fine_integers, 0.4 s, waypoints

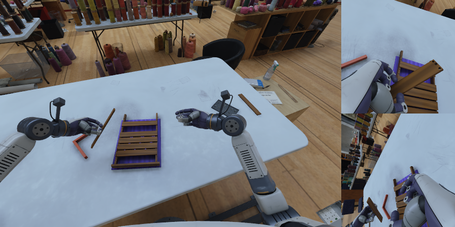R 496 -38 238, -2 100 -3, 83 0 -56, 26, tips 16 18 106, 16 75 107, 6 44 74, -10 40 66, -21 39 60. L 498 276 159, -2 -81 -58, -84 -30 45, 15, tips 17 -27 106, 17 -68 107, 6 -45 62, -10 -43 56, -22 -41 51. Base. Head -3 49. Camera 127 -4 684, 65 -3 -76, -5 -100 0
49633,-3769,23823,-14510,-7874,-7403,2608,1628,1841,10639,1625,7537,10733,612,4361,7410,-981,4024,6561,-2132,3892,5955,49810,27577,15893,19674,-10804,5309,1457,1725,-2667,10647,1734,-6767,10737,627,-4483,6239,-973,-4266,5600,-2167,-4142,5095,0,0,0,-466,8620

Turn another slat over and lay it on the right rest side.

49774,-3301,24007,-14330,-7472,-7496,2581,1627,1866,10641,1678,7513,10740,614,4350,7356,-984,4036,6556,-2074,3877,5919,49397,17715,18190,17814,-9569,6191,0,1780,-3500,10334,1934,-5867,10337,627,-4485,6231,-989,-4229,5619,-2131,-4143,5098,3,-20,1,-466,8620
